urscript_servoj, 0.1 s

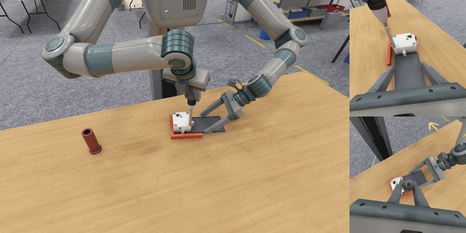R joints 64 33 -65 101 -81 93 109, 513 -82 190, -36 36 -86, 70 71 0, 32. L joints 51 34 -81 96 -85 51 -59, 501 -2 18, -19 -68 -71, -97 26 1, 96. Torso joints 750. Base. Camera 994 -313 589, -69 23 -69, 32 95 0
servoj([1.1106, 0.5839, -1.1390, 1.7613, -1.4056, 1.6250, 1.9065]) # right
rq_move(191) # right
servoj([0.8971, 0.5872, -1.4069, 1.6697, -1.4881, 0.8981, -1.0295]) # left
rq_move(64) # left
set_torso([0.750])
set_base([0.000, 0.000, 0.0000])

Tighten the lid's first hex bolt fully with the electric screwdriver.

servoj([1.0992, 0.5841, -1.1448, 1.7542, -1.4178, 1.6176, 1.8951]) # right
rq_move(210) # right
servoj([0.8869, 0.5741, -1.4013, 1.6619, -1.4727, 0.8885, -1.0489]) # left
rq_move(84) # left
set_base([0.000, 0.000, -0.0001])
